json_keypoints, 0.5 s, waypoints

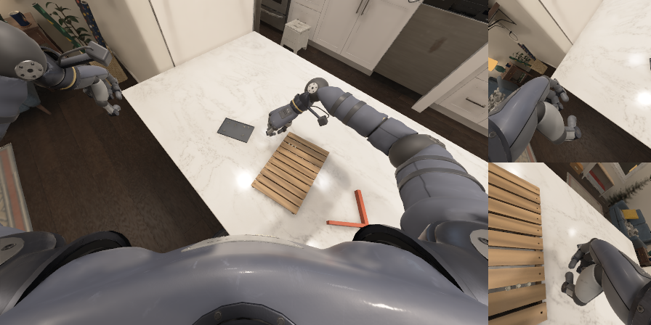R 538 -145 43, 12 4 -99, -33 95 0, 0, tips 18 36 105, 18 58 107, 6 43 72, -10 40 64, -21 39 58. L 469 331 273, 0 0 -100, -98 -21 0, 18, tips 17 -24 106, 17 -70 108, 6 -44 74, -10 -40 66, -22 -39 59. Base. Camera 114 -2 596, 47 -1 -89, -2 -100 0
{"right": {"points": [523.7, -150.5, 162.1, 540.9, -154.9, 43.0, 534.3, -135.9, 43.1], "thumb": [17.6, 35.5, 105.0], "index": [18.5, 58.1, 106.6], "middle": [6.1, 43.3, 71.9], "ring": [-9.6, 40.2, 64.2], "little": [-21.1, 39.0, 58.3]}, "left": {"points": [469.4, 331.3, 393.1, 451.0, 327.2, 273.1, 487.9, 335.1, 273.1], "thumb": [17.0, -23.9, 106.2], "index": [17.0, -69.5, 107.6], "middle": [6.3, -43.8, 73.9], "ring": [-10.1, -40.3, 66.2], "little": [-21.6, -39.2, 59.3]}, "base": [0.0, 0.0, 0.000]}

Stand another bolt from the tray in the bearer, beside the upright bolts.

{"right": {"points": [603.9, -48.1, 161.2, 592.4, -55.9, 41.4, 603.0, -34.8, 41.4], "thumb": [17.1, 33.4, 106.1], "index": [17.8, 60.5, 107.4], "middle": [6.1, 43.4, 74.4], "ring": [-9.6, 40.3, 65.3], "little": [-21.1, 39.1, 59.4]}, "left": {"points": [469.6, 331.7, 393.0, 451.2, 327.3, 273.0, 488.0, 335.2, 273.0], "thumb": [17.0, -24.0, 106.1], "index": [17.4, -69.2, 107.6], "middle": [6.3, -43.9, 73.7], "ring": [-10.2, -40.2, 65.3], "little": [-21.5, -39.2, 59.3]}, "base": [0.2, 0.0, 0.000]}
